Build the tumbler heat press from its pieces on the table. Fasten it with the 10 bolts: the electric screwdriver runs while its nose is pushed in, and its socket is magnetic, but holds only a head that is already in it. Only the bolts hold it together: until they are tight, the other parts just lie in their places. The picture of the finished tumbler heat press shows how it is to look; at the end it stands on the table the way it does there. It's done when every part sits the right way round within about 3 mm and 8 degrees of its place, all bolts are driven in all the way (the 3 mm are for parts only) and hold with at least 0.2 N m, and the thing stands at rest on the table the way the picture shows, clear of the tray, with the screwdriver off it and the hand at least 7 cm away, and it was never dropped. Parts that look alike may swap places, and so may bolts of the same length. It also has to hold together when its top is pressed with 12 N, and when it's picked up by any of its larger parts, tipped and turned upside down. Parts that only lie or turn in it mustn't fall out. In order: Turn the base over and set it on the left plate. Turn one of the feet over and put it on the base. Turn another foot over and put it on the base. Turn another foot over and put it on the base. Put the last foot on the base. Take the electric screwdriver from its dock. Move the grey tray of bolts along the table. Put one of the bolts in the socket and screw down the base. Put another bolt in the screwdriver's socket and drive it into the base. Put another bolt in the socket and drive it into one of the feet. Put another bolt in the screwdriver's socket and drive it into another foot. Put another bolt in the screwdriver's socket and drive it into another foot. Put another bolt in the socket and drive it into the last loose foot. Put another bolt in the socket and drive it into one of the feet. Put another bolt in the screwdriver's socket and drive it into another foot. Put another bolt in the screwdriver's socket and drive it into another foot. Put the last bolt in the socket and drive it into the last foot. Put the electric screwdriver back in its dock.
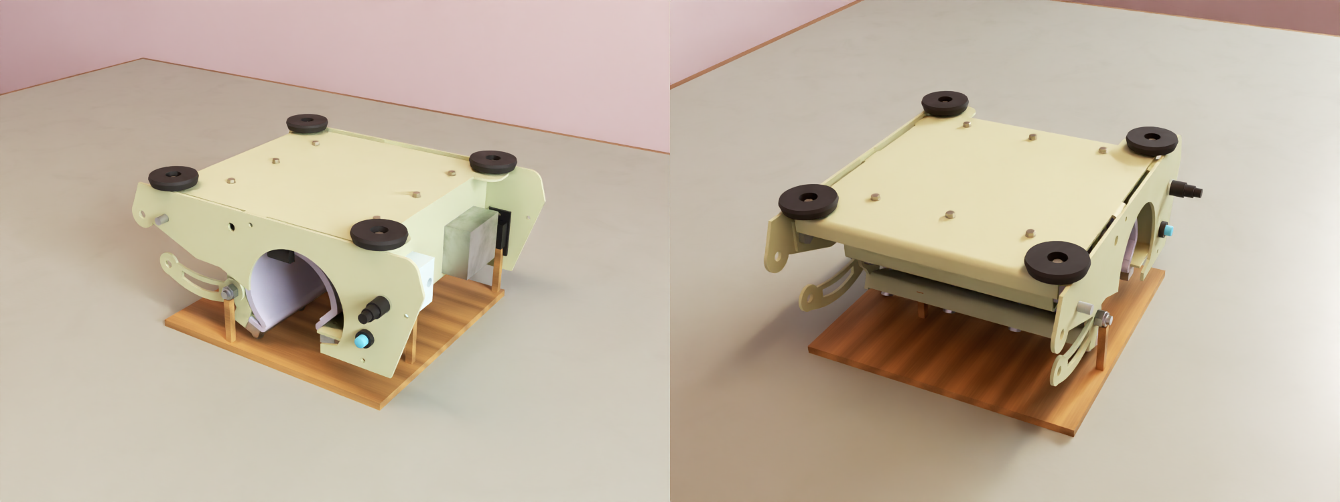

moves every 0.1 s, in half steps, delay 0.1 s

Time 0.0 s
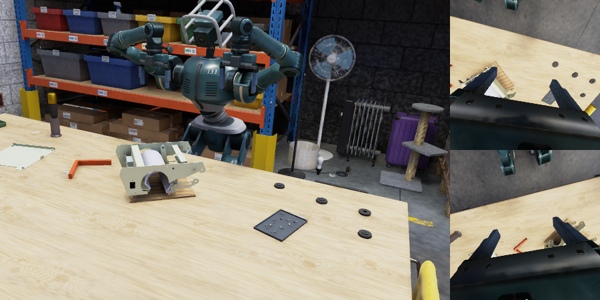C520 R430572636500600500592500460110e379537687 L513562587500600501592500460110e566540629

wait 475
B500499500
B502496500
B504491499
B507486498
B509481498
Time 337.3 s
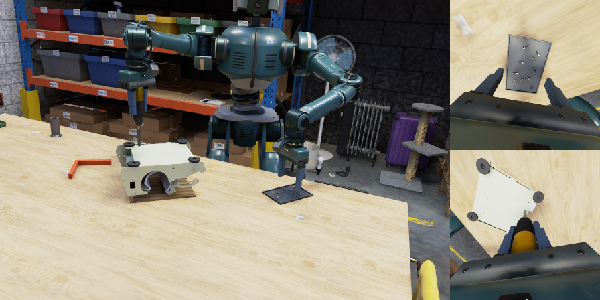C520 R436573533500600500449500414034e420521607 L562629544501600501454500589082e614553593

L498506487500558500460
L497508485500564500460
L497508485499568502460
L499508486499570502460
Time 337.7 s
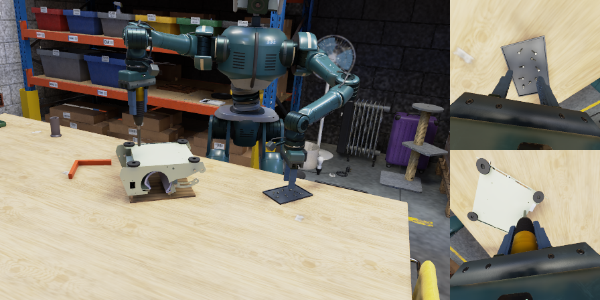C520 R436573533500600500449500414034e420521607 L561630541500600500502500600042e611554592

L499508486500570500468
L498508487500568500500
L499512490500568500500
L502514492500568500500
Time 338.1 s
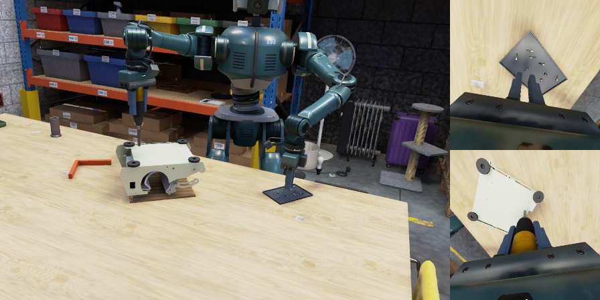C520 R436573533500600500449500414034e420521607 L561632538500600501550500587009e608554591

L502514496500562500500
L501512498500554500500
L500510500500540500500
L500506500500526500500
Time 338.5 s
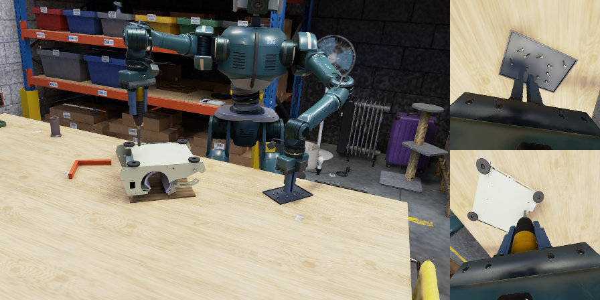C520 R436573533500600500449500414034e420521607 L561635537500600501578500563009e607555591

hold
hold
hold
hold
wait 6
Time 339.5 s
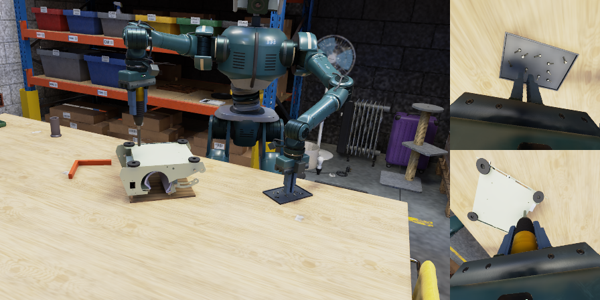C520 R436573533500600500449500414034e420521607 L561635537500600501582500557009e607555591

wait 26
L500502500
L500504500
L500508500
L501510498
L501512498
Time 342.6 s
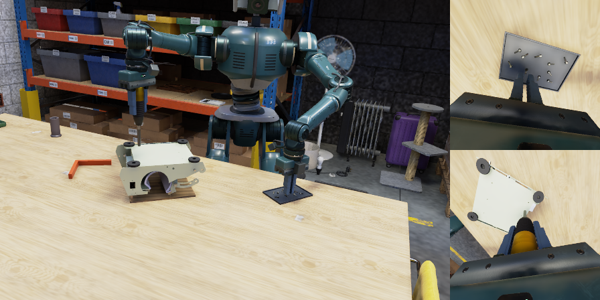C520 R436573533500600500449500414034e420521607 L561636537500600501582500557009e606556591

L500512500
L500510500
L502510501
L502508501
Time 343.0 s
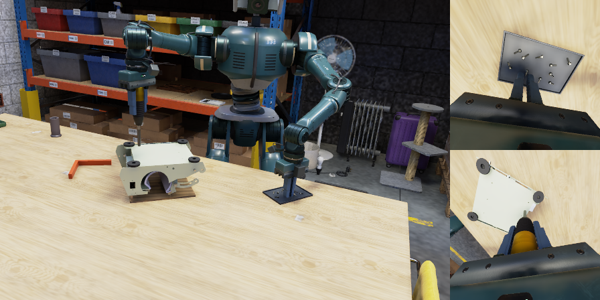C520 R436573533500600500449500414034e420521607 L561639537500600501582500557009e605557591

L502506501
L501504498
L501504498
L500504500
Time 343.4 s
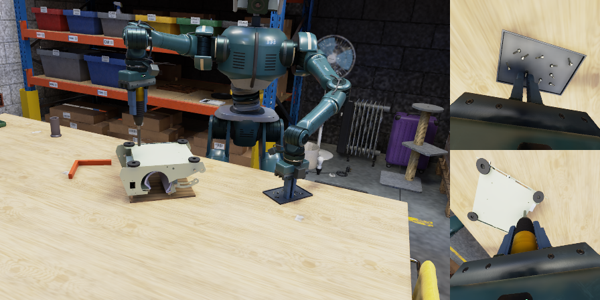C520 R436573533500600500449500414034e420521607 L561640537500600501582500557009e605558591

L500500500
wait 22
L499502502
hold
L499502502500500500491
hold
hold
hold
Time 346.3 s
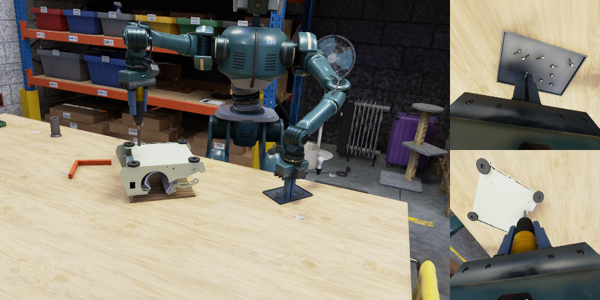C520 R436573533500600500449500414034e420521607 L561640537500600501582500557003e604558591

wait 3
L502500501
L502498501
L502488501
L502478501
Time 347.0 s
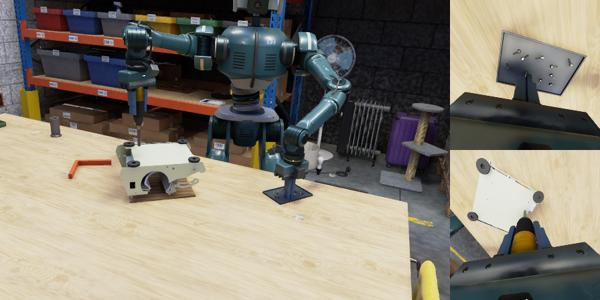C520 R436573533500600500449500414034e420521607 L561640537500600501582500557002e605558592

L500474500
L500480500
hold
hold
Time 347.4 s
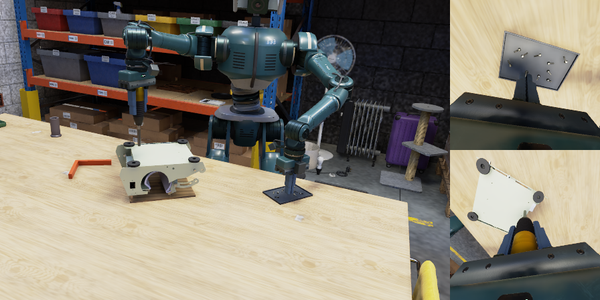C520 R436573533500600500449500414034e420521607 L561636537500600501582500557002e606556591

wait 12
R504498502 L497498501499498502500
R511498506500504500500 L491496504499494506500
R524496511500512500500 L479490509499488515500
R544498519500522500500 L461484517501478528500
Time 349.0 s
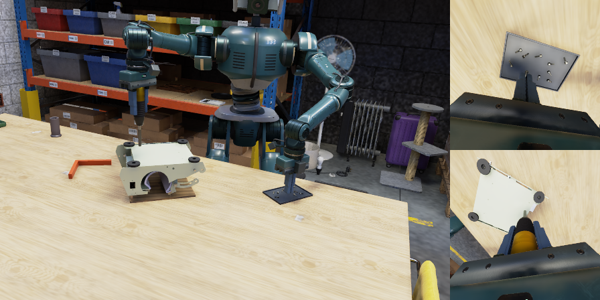C520 R438573534500600500447500415034e420520607 L560635538497600500580503559002e609556592

R563498530500530500500 L445476525502470538500
R581498539500538500500 L435470528504464548500
R592496543500542500500 L429466530507462554500
R595496543500544500500 L426466531513462555500
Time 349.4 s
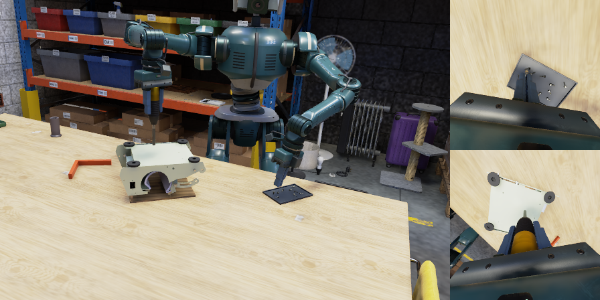C520 R450573540500600500431500427034e419520608 L549630542473596498565520574002e615558595

R593494542501546498500 L426466531515464556500
R598496542501546498500e521482486 L426464531518466555500
R601498541500546500500 L429462530522468555500
R601498541500546500500 L429460530526470557500
